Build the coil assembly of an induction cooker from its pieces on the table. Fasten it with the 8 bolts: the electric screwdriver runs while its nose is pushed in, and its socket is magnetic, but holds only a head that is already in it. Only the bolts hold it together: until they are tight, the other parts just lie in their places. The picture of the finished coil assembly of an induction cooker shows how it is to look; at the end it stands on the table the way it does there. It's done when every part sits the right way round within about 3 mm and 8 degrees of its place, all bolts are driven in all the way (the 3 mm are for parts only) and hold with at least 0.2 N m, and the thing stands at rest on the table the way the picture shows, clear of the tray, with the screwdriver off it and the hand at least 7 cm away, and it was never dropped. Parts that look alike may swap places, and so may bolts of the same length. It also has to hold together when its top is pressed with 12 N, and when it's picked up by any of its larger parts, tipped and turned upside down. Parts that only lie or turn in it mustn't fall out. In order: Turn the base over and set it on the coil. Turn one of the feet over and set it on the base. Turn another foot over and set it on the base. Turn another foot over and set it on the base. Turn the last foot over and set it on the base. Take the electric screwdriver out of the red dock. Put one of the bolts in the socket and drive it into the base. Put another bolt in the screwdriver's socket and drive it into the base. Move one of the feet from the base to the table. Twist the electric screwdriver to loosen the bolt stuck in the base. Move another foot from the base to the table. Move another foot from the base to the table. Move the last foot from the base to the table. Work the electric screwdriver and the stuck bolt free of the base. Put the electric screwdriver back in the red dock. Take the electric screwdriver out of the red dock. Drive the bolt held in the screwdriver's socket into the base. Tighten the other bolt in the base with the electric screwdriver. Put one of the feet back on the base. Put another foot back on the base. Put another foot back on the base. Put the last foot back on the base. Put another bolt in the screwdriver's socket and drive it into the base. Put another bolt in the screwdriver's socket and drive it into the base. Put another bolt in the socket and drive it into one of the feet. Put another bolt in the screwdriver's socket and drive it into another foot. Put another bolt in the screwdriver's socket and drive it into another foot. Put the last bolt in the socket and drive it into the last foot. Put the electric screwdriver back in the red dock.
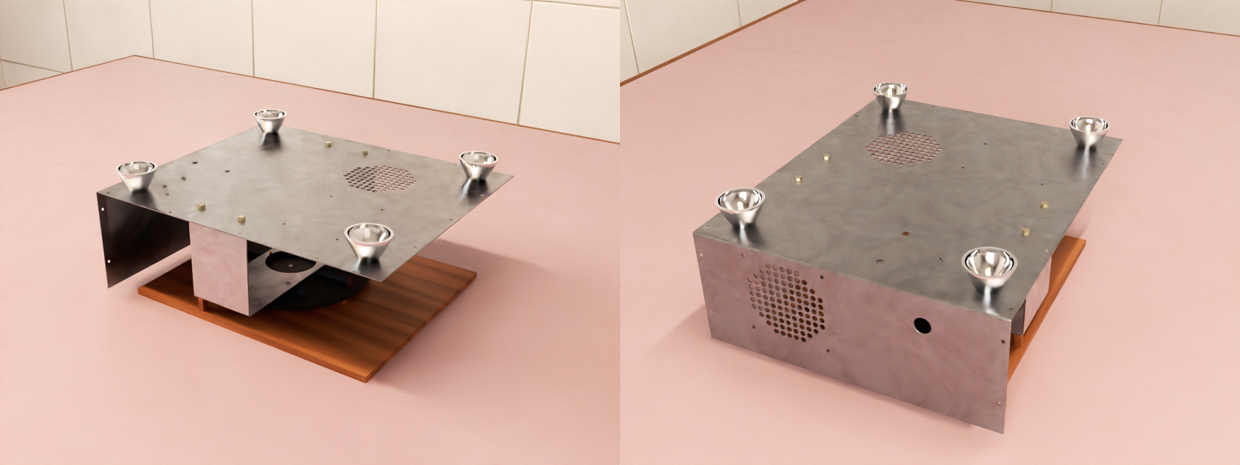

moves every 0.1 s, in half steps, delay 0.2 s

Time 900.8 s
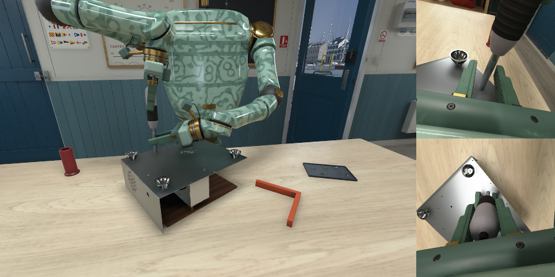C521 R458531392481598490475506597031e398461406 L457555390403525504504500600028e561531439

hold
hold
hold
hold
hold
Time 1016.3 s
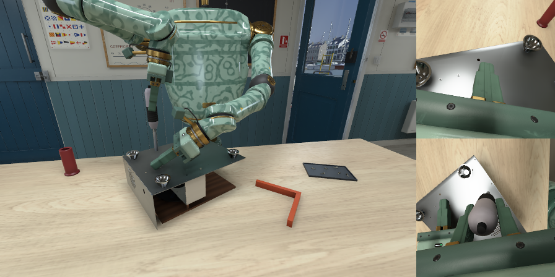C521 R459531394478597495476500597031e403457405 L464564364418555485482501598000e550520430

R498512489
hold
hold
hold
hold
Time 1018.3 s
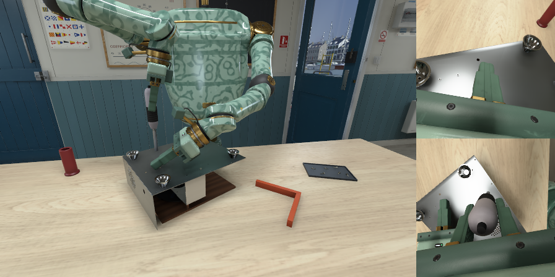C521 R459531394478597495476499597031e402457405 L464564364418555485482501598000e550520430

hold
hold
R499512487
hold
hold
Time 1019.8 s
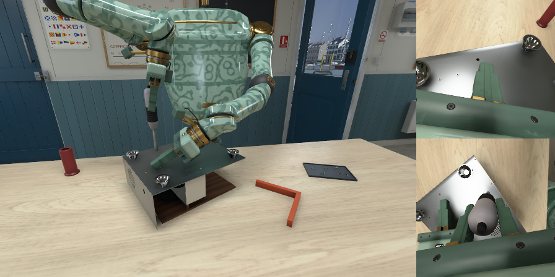C521 R459531394478597496475498597031e402457405 L464564364418555484482501598000e549520430

hold
hold
hold
hold
hold
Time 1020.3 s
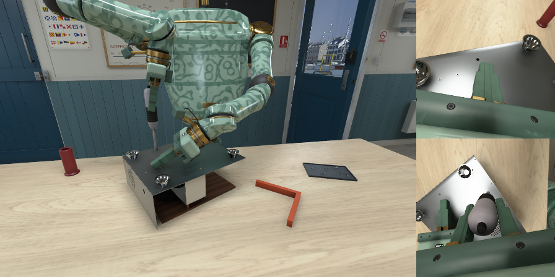C521 R458531394478597496475498597031e402457405 L464564364418555484482501598000e549520430

R498512485505500501500
R499510487
R498510489503500501500
hold
R498508489503498501500
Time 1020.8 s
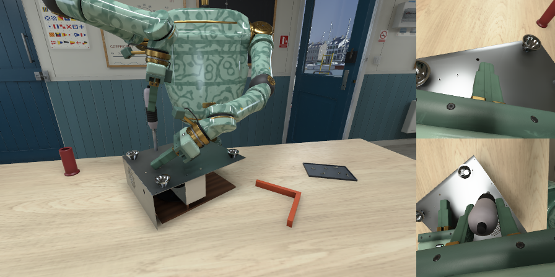C521 R458531394478597495476499597031e402457405 L464564364418555485482501598000e550520430

R498508492500498500500
R499508494500500500500
R499506494499500498500
R497506495499500498500
hold
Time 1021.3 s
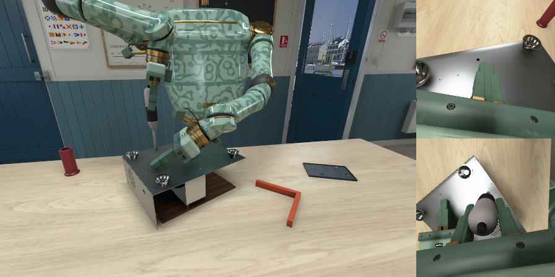C521 R458531395479597493476502597031e401457405 L464564364418554485482501598000e550520430

hold
hold
hold
hold
hold
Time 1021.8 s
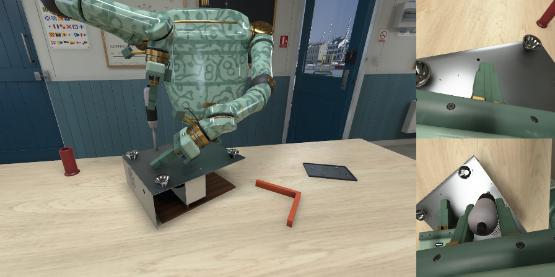C521 R458531395479597492476503597031e401457406 L464564364417554485482501598000e550520430

hold
hold
hold
hold
R499506494500498500500
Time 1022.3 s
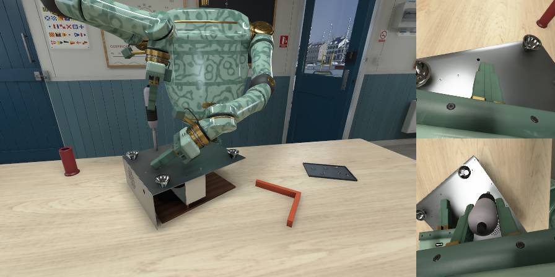C521 R458531395479597492476503597031e401457406 L464564364417554485482501598000e550520430

hold
R499506494500500500500
R499506494
R497504495499500498500
hold
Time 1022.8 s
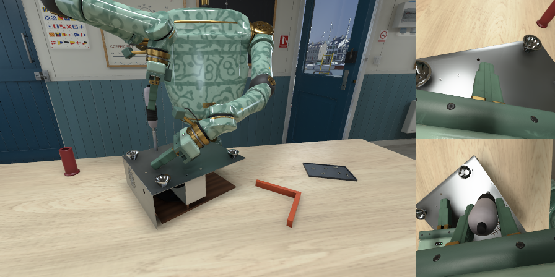C521 R458531395479597491475504597031e401456406 L464564364417554485482501598000e550520430

R499506494500500500500
hold
L505532501
hold
hold
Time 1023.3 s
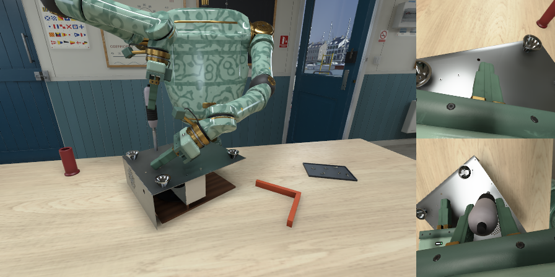C521 R458531396479597491475504597031e400456406 L464564364418554485482501598000e550520430

hold
hold
hold
hold
hold
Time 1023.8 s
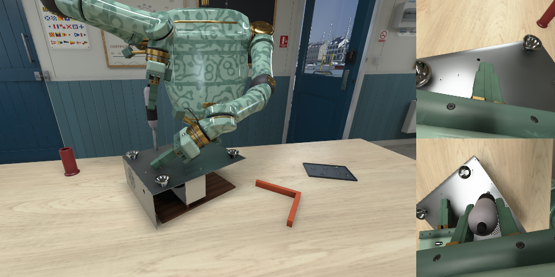C521 R458531396479597491475504597031e400456406 L464564364418555485482501598000e550520430

hold
hold
hold
hold
hold
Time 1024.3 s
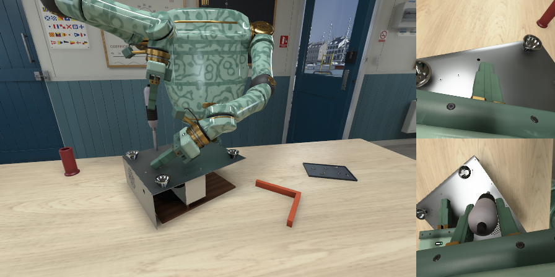C521 R458531396479597491475504597031e400456406 L464564364418555485482501598000e550520430

hold
hold
hold
hold
hold
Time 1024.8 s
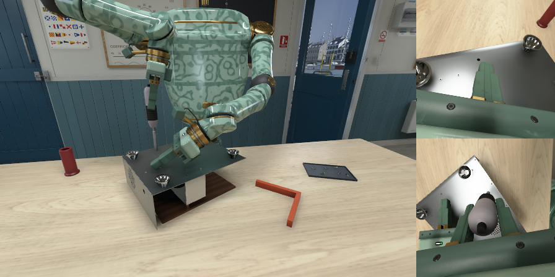C521 R458531396479597491475504597031e400456406 L464564364418555485482501598000e550520430

hold
hold
hold
hold
hold
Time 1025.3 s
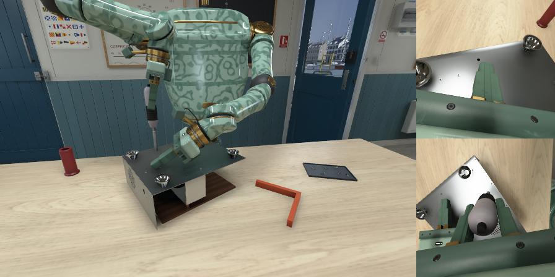C521 R458531396479597490475504597031e400456406 L464564364418555485482501598000e550520430

hold
hold
hold
hold
hold
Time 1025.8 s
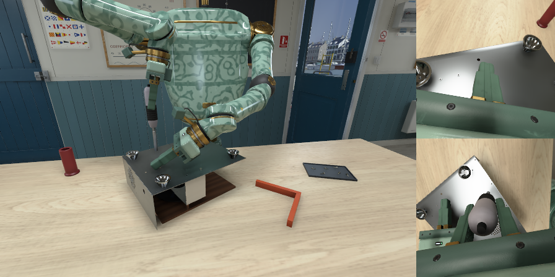C521 R458531396479597490475504597031e400456406 L464564364418555485482501598000e550520430

hold
R499504494
hold
R498504497
R498504497498500501500
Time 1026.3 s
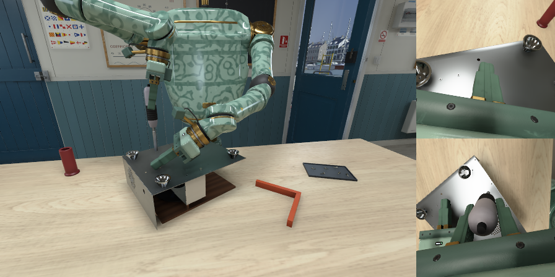C521 R458531396479597491475504597031e400456406 L464564364418555485482501598000e550520430

R498504497
hold
hold
R499504494501500502500
hold
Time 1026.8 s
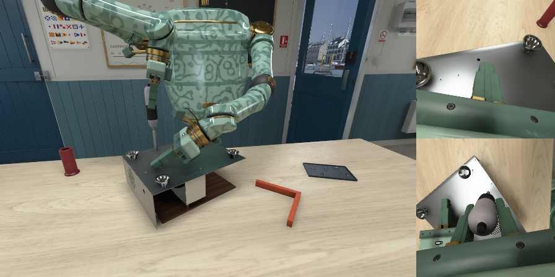C521 R458531396479597490475505597031e400456406 L464564364418555485482501598000e550520430

R498504497
hold
hold
hold
hold
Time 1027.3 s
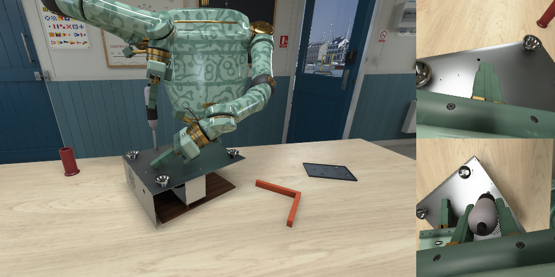C521 R458531396479597490475505597031e401456406 L464564364418554485482501598000e550520430

hold
hold
hold
hold
R498504497500500500500
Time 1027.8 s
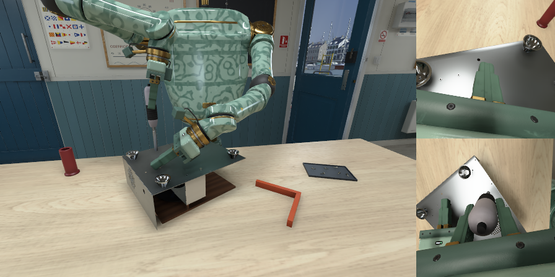C521 R458531396479597490475505597031e400456406 L464564364418554485482501598000e550520430

R498502497498500501500
R498502497
R498502497498500501500
hold
R498502497
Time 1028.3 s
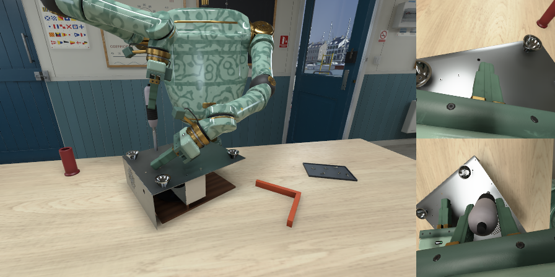C521 R458531396479597489475505597031e400456406 L464564364418554485482501598000e550520430

hold
hold
hold
hold
hold
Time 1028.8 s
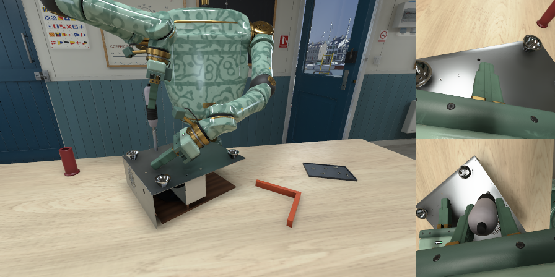C521 R458531396479597489475506597031e400456406 L464564364418554485482501598000e550520430

hold
R498502497498500501500
hold
hold
hold
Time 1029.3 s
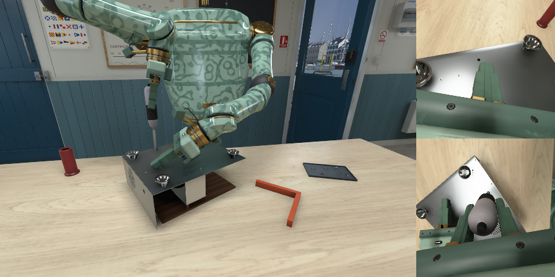C521 R458531396479597489475506597031e400456406 L464564364418554485482501598000e550520430

hold
hold
hold
hold
hold
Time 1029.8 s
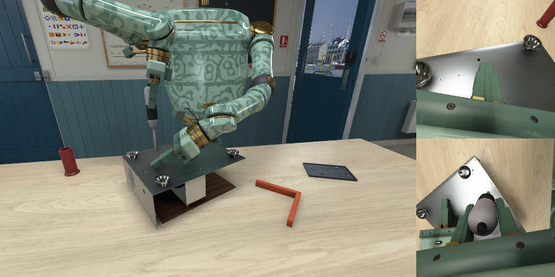C521 R458531396479597489475506597031e400456406 L464564364418554485482501598000e550520430

hold
hold
hold
hold
hold
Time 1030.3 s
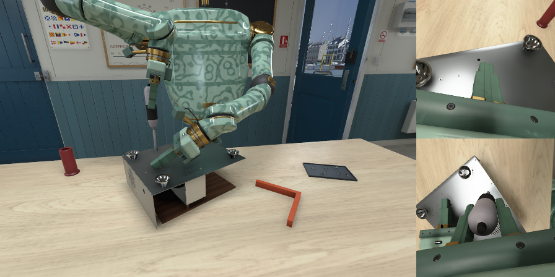C521 R458531396479597489475506597031e400456406 L464564364418554485482501598000e550520430

hold
hold
hold
hold
hold
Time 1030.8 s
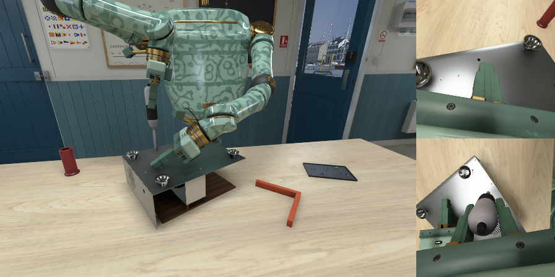C521 R458531396479597489475506597031e400456406 L464564364418554485482501598000e550520430

hold
hold
hold
hold
hold
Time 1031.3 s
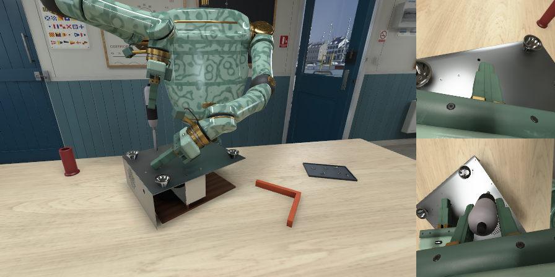C521 R458531396479597489475506597031e400456406 L464564364418554485482501598000e550520430

hold
hold
hold
hold
hold
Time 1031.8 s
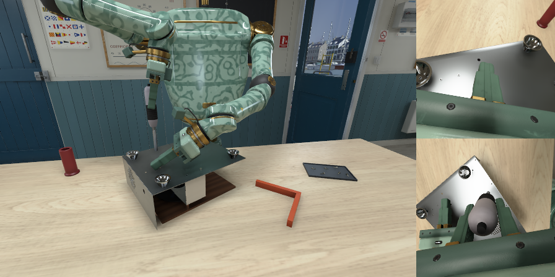C521 R458531396479597489475506597031e400456406 L464564364418554485482501598000e550520430

hold
hold
hold
hold
hold
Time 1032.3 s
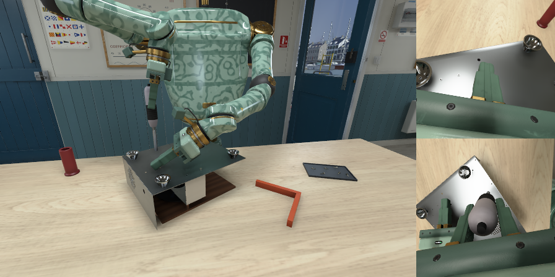C521 R458531396479597489475506597031e400456406 L464564364418554485482501598000e550520430

hold
hold
hold
hold
hold
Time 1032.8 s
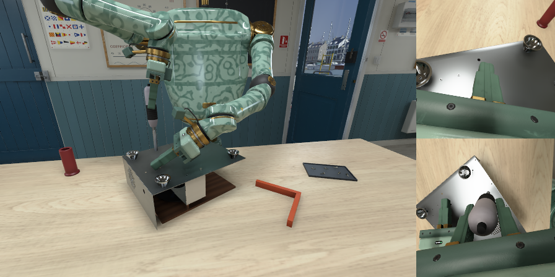C521 R458531396479597489475506597031e400456406 L464564364418554485482501598000e550520430

hold
hold
hold
hold
hold
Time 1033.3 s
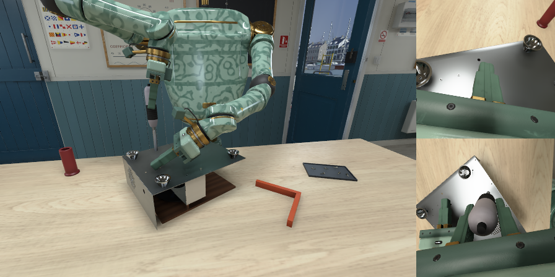C521 R458531396479597489475506597031e400456406 L464564364418554485482501598000e550520430

hold
hold
hold
hold
hold
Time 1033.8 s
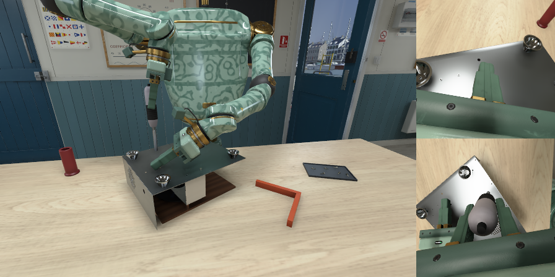C521 R458531396479597489475506597031e400456406 L464564364418554485482501598000e550520430

hold
hold
hold
hold
hold
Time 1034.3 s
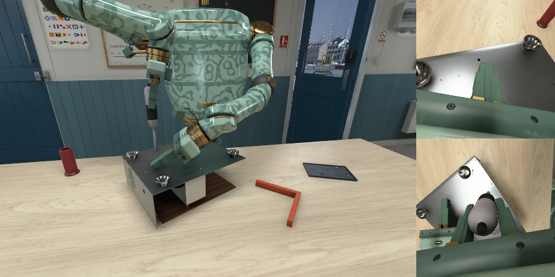C521 R458531396479597489475506597031e400456406 L464564364418554485482501598000e550520430

hold
hold
hold
hold
hold
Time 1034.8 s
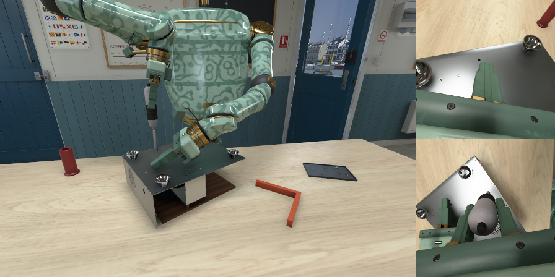C521 R458531396479597489475506597031e400456406 L464564364418554485482501598000e550520430

hold
hold
hold
hold
hold
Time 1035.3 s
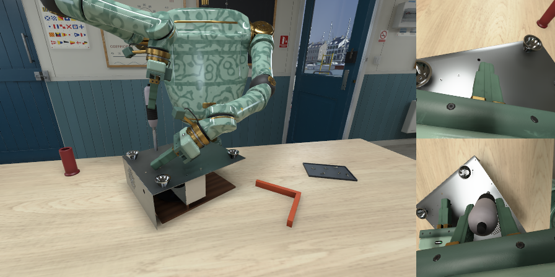C521 R458531396479597489475506597031e400456406 L464564364418554485482501598000e550520430

hold
hold
hold
hold
hold
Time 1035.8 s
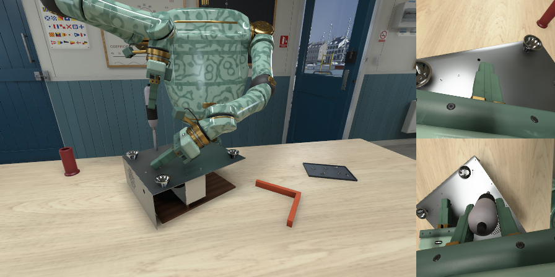C521 R458531396479597489475506597031e400456406 L464564364418554485482501598000e550520430

hold
hold
hold
hold
hold
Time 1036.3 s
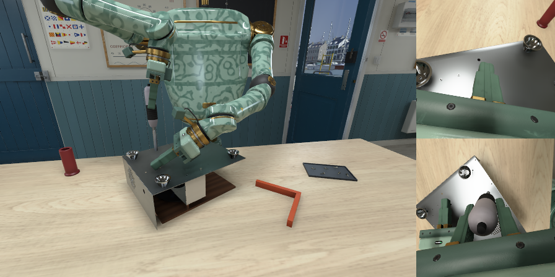C521 R458531396479597489475506597031e400456406 L464564364418554485482501598000e550520430

hold
hold
hold
hold
hold
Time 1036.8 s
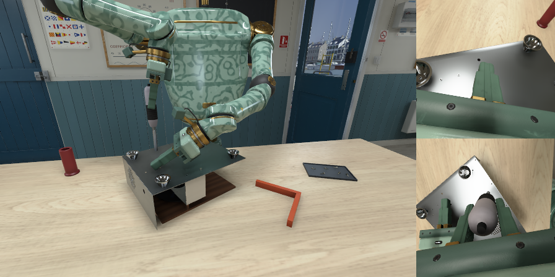C521 R458531396479597489475506597031e400456406 L464564364418554485482501598000e550520430

hold
hold
hold
hold
hold
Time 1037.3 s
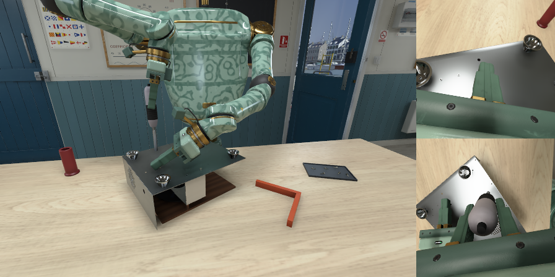C521 R458531396479597489475506597031e400456406 L464564364418554485482501598000e550520430

hold
hold
hold
hold
hold
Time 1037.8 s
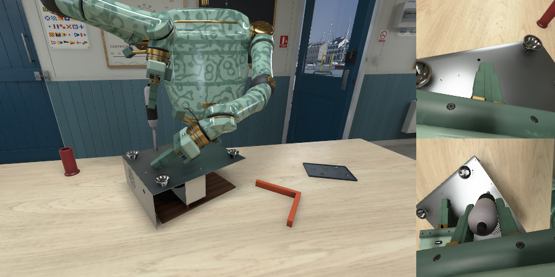C521 R458531396479597489475506597031e400456406 L464564364418554485482501598000e550520430

hold
hold
hold
hold
hold
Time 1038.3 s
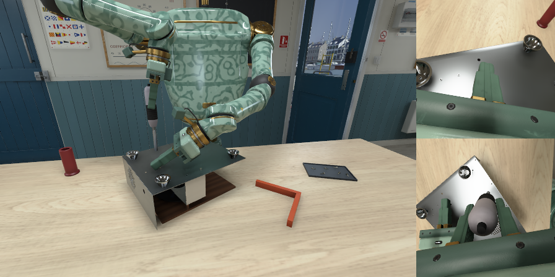C521 R458531396479597489475506597031e400456406 L464564364418554485482501598000e550520430

hold
hold
hold
hold
hold
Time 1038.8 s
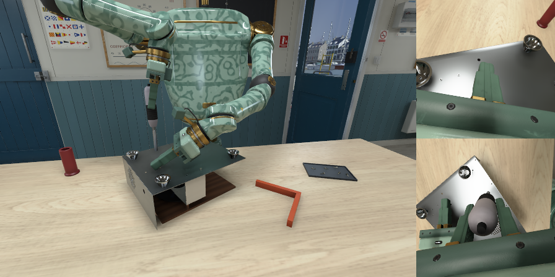C521 R458531396479597489475506597031e400456406 L464564364418554485482501598000e550520430

hold
hold
hold
hold
hold
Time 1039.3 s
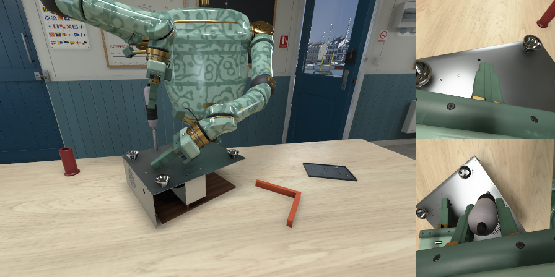C521 R458531396479597489475506597031e400456406 L464564364418554485482501598000e550520430

hold
hold
hold
hold
hold
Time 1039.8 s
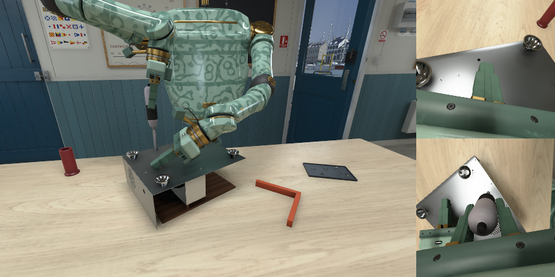C521 R458531396479597489475506597031e400456406 L464564364418554485482501598000e550520430

hold
hold
hold
hold
hold
